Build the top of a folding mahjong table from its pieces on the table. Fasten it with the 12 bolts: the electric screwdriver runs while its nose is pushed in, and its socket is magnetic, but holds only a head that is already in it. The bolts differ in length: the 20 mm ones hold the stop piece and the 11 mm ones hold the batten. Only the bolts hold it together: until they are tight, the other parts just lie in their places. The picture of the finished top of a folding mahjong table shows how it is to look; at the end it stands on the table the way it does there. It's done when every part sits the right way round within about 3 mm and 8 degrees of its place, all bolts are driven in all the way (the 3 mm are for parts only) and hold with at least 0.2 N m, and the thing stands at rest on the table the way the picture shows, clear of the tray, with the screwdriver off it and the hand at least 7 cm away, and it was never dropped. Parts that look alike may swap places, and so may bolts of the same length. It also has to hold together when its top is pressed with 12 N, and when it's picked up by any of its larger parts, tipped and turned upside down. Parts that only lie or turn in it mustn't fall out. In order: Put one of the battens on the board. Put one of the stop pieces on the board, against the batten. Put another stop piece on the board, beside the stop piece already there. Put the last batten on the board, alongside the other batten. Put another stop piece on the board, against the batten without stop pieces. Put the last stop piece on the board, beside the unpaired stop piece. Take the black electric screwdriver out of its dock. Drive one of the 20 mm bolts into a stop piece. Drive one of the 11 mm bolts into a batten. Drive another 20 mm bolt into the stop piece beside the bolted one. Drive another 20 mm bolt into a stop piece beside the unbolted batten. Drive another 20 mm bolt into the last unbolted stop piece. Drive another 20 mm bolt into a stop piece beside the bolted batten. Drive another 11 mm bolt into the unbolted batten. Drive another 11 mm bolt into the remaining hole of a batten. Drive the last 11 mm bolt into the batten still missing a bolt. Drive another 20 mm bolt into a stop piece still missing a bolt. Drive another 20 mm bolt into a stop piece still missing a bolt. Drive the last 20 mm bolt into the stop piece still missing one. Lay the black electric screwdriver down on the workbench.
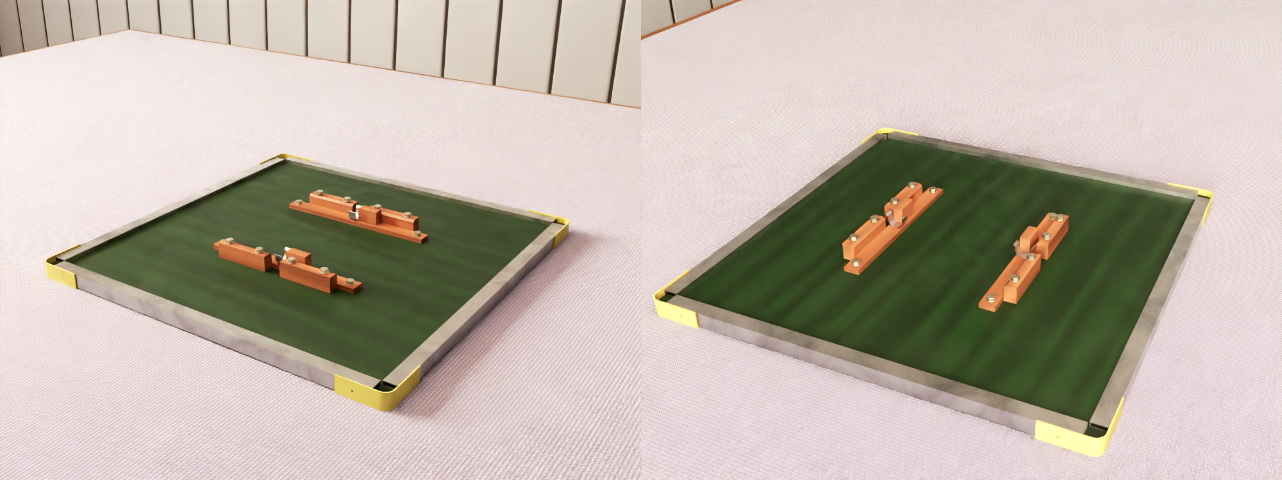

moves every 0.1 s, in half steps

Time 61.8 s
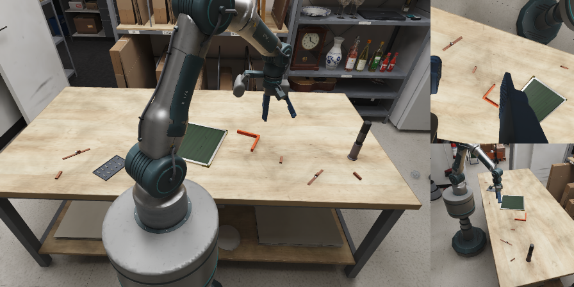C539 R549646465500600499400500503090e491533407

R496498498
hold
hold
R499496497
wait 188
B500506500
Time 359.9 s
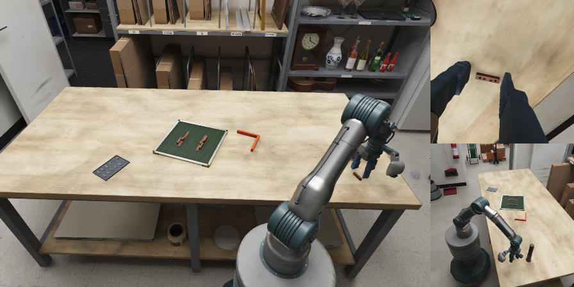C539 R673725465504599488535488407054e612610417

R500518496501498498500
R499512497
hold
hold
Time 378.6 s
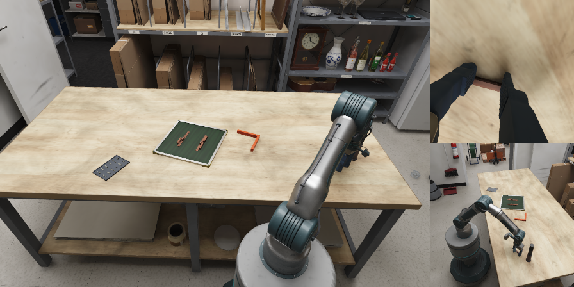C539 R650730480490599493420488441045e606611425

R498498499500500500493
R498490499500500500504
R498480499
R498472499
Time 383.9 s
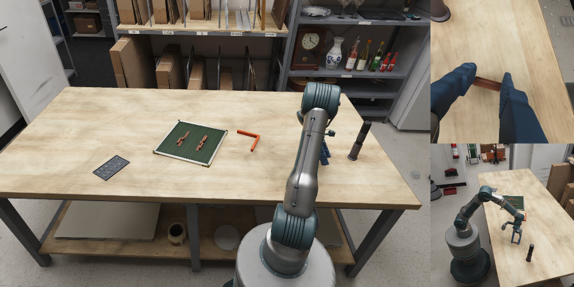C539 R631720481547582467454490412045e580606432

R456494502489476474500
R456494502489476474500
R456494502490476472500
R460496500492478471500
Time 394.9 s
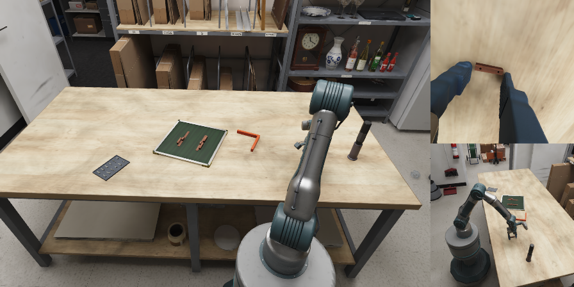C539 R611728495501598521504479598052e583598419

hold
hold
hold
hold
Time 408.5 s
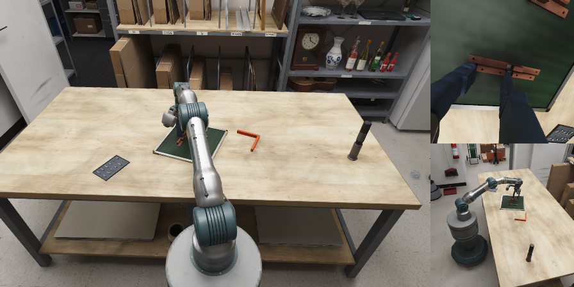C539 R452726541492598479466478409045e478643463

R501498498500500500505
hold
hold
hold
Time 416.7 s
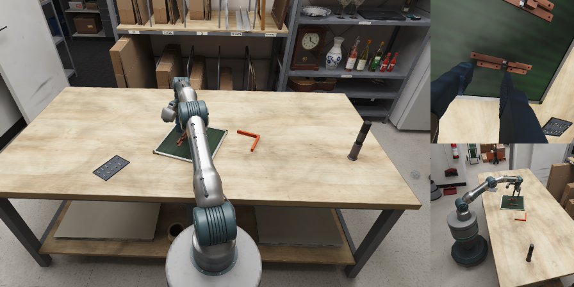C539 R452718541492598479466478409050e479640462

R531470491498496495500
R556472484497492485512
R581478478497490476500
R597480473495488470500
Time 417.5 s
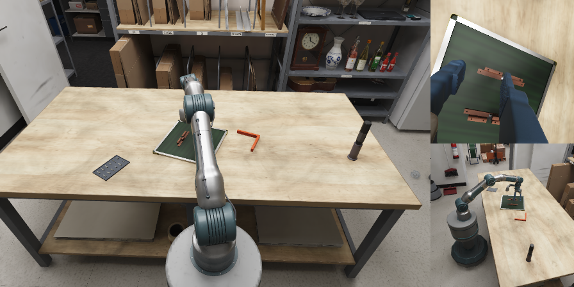C539 R487710533528593475473483405062e484630457

R608484474496490473500
R608484474497490476500
R609486475497492476500
R608488477498492477500
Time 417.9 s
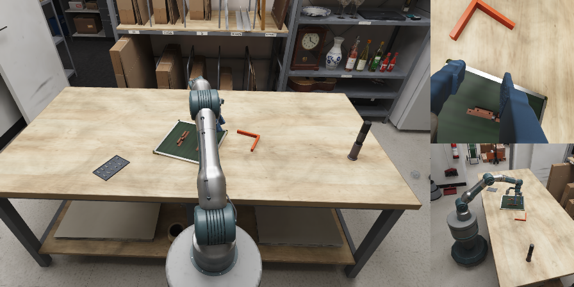C539 R509708528545586475476485404062e490624454

R608488479498492477500
R609484480498494479500
R609486480498494479500
R607488476499494479500
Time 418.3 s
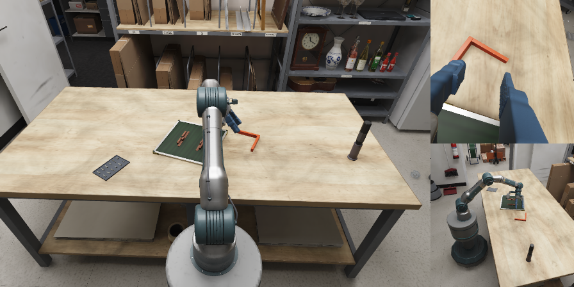C539 R532705524558578476478487403062e496620451

R604488472499494479500
R605488475498494481500
R606488478498494481500
R607488476499494479500
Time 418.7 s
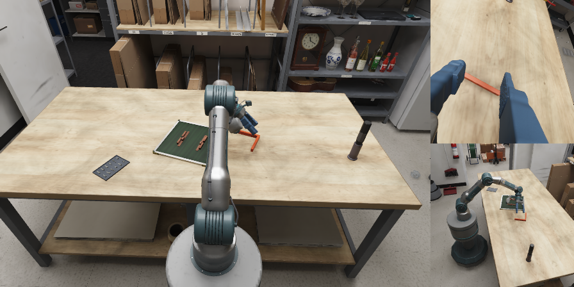C539 R554703519569569478481489403062e503616448

R605486475499494479500
R604486477499494479500
R604488477499494479500
R602488476499494479500
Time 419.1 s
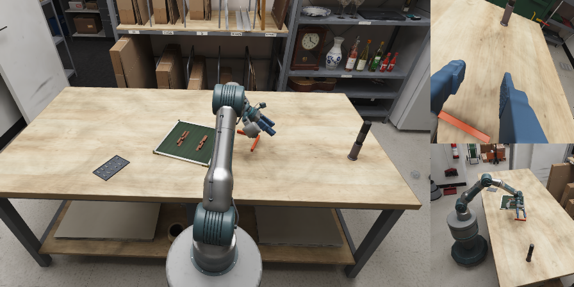C539 R576701514579559481483490402062e510615445

R602488476499494479500
R601486478499494479500
R602486480500494478500
R604486481500494478500
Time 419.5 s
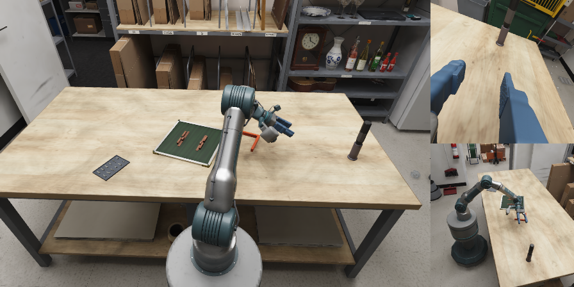C539 R597699510587547484486492401062e518615444

R604486477500494478500
R603486474501492476500
R603486474502492474500
R602486476502494474500
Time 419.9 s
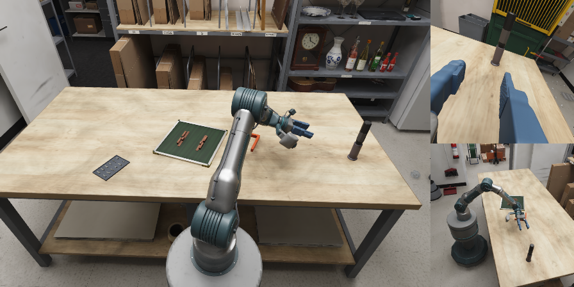C539 R620696506594532489490495401062e528617443

R601486478503494472500
R601488478502492470500
R600490479502492470500
R599490481502492470500
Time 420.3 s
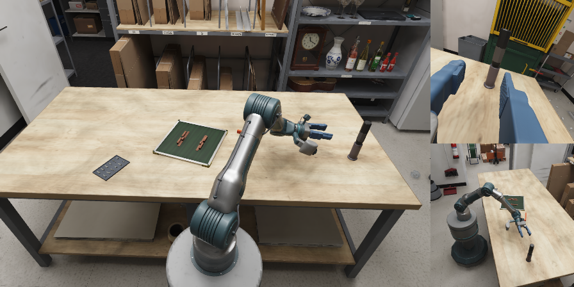C539 R641694502599512494494498400062e539623443

R592490482502494474500
R582492484502496479500
R565498486503496486500
R550504490
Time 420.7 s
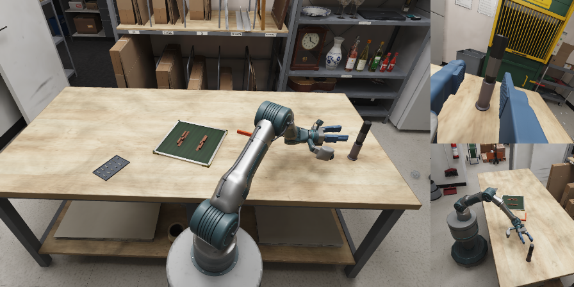C539 R657694499600500497497500400062e549631443

R537506494
R525506499
R516504499
hold
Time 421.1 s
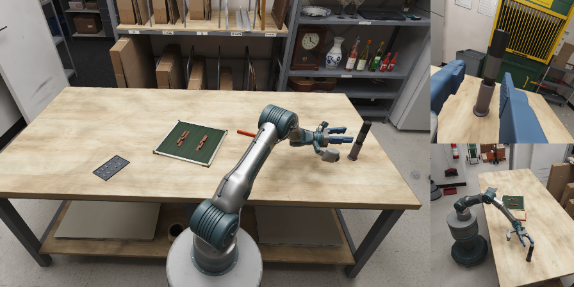C539 R663696498600500497497500400062e553634443

hold
hold
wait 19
R500498500500502500500
R506500501500506500500
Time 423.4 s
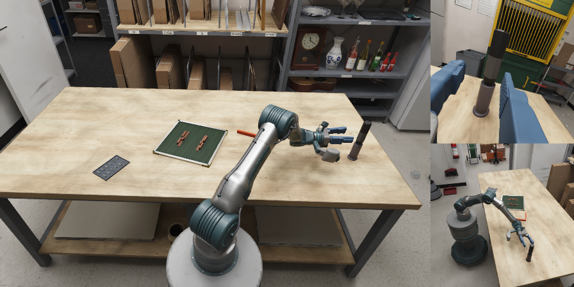C539 R663696499600500497497500400062e553635443

R514502503500510500500
R524504501501516498500
R534502499501518498500
R541502494500516500500
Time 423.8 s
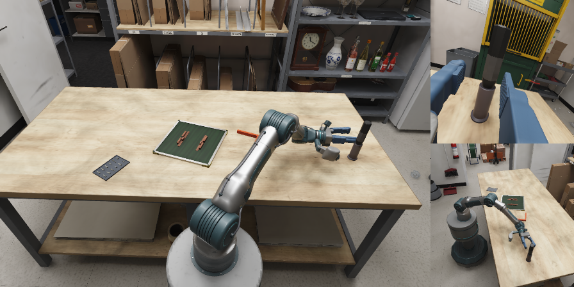C539 R668697499599499486486500401062e556643446

R543496491501512498500
R537494490501506498500
R529496492
R521494495
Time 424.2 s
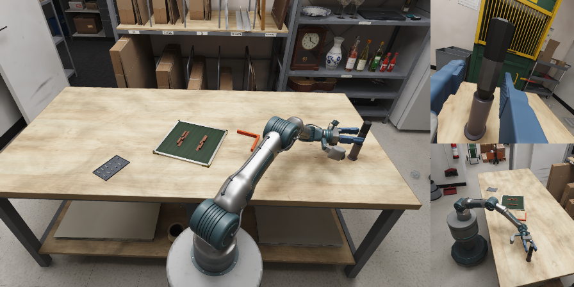C539 R676697498598499480480500402062e560650447

R514496498500500500482
R506498501
R501496503
R498496504
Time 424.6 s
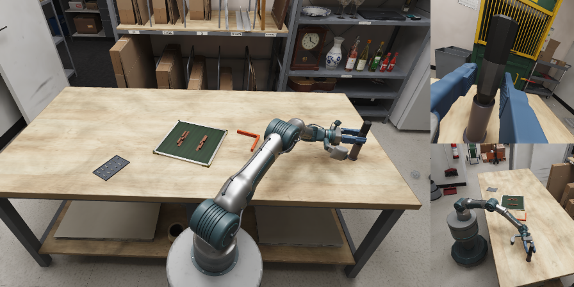C539 R679697498598499480480500402044e561652447

hold
hold
R498496499500500500460
R498496499500500500460
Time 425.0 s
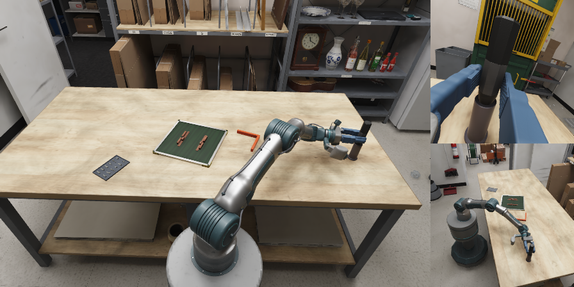C539 R679697499598499480480500402033e561652447

R497496496500500500467
hold
hold
R496490498
R495480497
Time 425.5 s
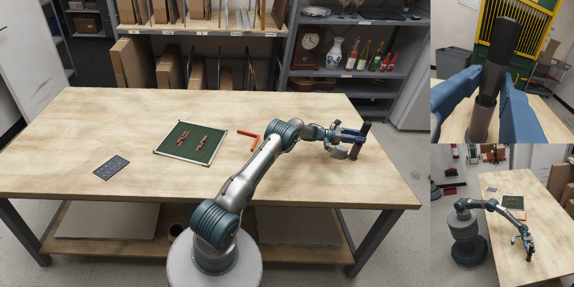C539 R679697499598499480480500402033e561652447

R495460497
R496438495
R497424496
R499416497
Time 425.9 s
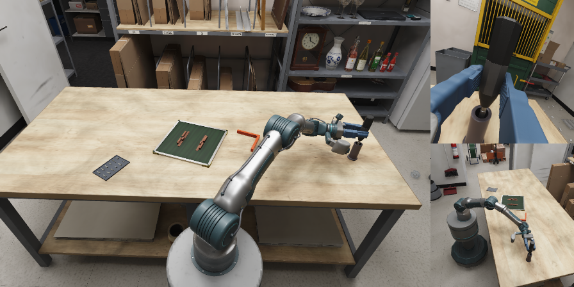C539 R678687499598499480480500402033e560646445

R498418499501500498500
R498428499
R498442499
R499454497
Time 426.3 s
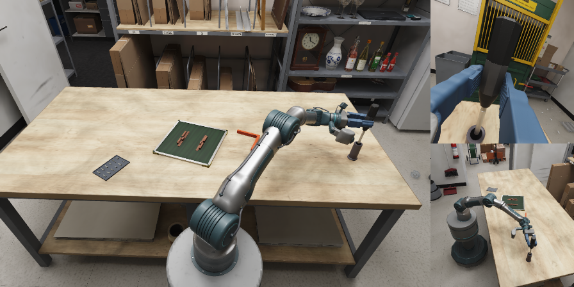C539 R679673499598499480480500402033e558640443

R498468495
hold
R497494496
hold
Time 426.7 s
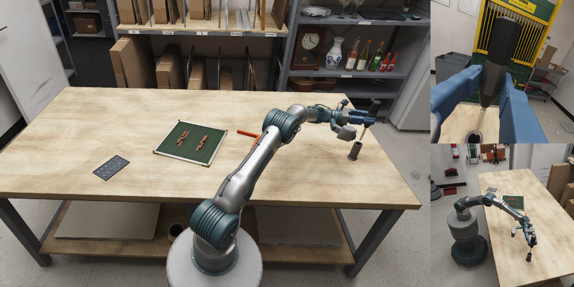C539 R679669499598499480480500402033e557638442

R498494499
hold
hold
hold
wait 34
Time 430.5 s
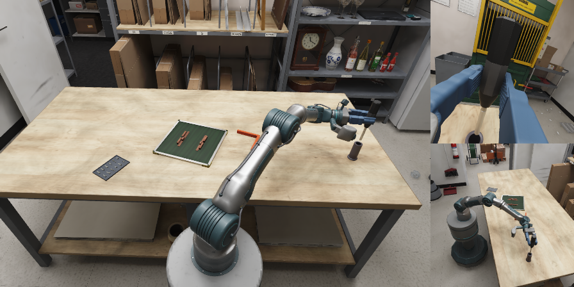C539 R679669499598499480480500402033e557638442

B500502500
B500506500
B500513500
B500520500
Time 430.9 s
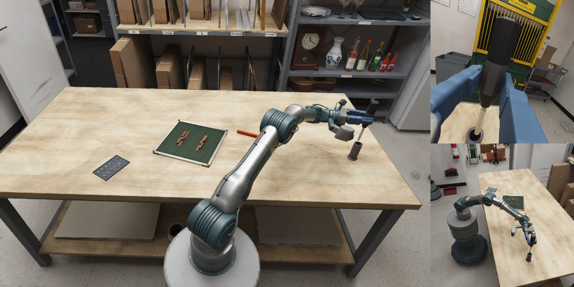C539 R677669499598499480480500402033e555638442

B500527500
B500533500
B500539500
B500545500
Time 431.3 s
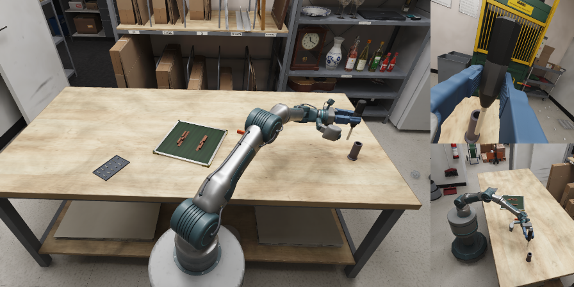C539 R661669499598499480480500402033e541638443

B501551500
B501556500
B500560500
B500563500
